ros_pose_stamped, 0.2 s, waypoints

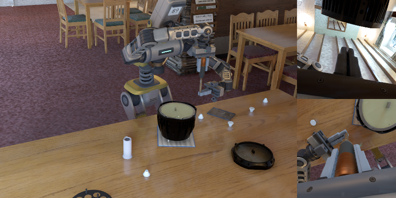R 443 -32 351, 1 1 -100, -32 -95 -1, 31. L 443 -22 206, -3 -100 0, 100 -3 0, 3. Base. Camera 1605 -1303 991, -71 56 -44, 61 79 2
right_pose: {position: {x: 0.4428, y: -0.0324, z: 0.3508}, orientation: {x: -0.987, y: 0.161, z: -0.002, w: 0.005}}
right_gripper: {position: 0.0305}
left_pose: {position: {x: 0.4426, y: -0.0217, z: 0.2057}, orientation: {x: 0.506, y: 0.495, z: -0.507, w: 0.492}}
left_gripper: {position: 0.0026}
base: {forward: 0.0000, left: 0.0000, turn_left: 0.000}

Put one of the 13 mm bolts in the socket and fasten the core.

right_pose: {position: {x: 0.4429, y: -0.0322, z: 0.3508}, orientation: {x: -0.999, y: 0.052, z: 0.000, w: 0.001}}
right_gripper: {position: 0.0000}
left_pose: {position: {x: 0.4426, y: -0.0215, z: 0.2062}, orientation: {x: 0.506, y: 0.494, z: -0.507, w: 0.493}}
left_gripper: {position: 0.0054}
